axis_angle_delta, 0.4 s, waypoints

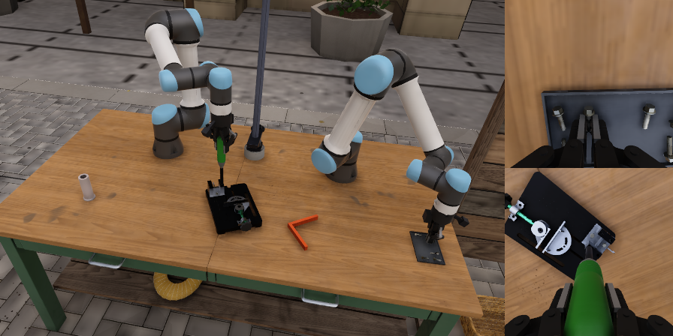R 350 -74 265, 0 0 -100, -43 -90 0, 33. L 428 745 29, 0 -1 -100, 100 1 0, 4. Camera 1505 226 1048, -79 -12 -60, -18 98 3

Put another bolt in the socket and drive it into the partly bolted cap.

right position: 0.0 0.0 -0.4; rotation: 0.61 -0.79 -0.07 0.4; gripper: 2.4
left position: 0.0 0.0 2.6; gripper: 0.3
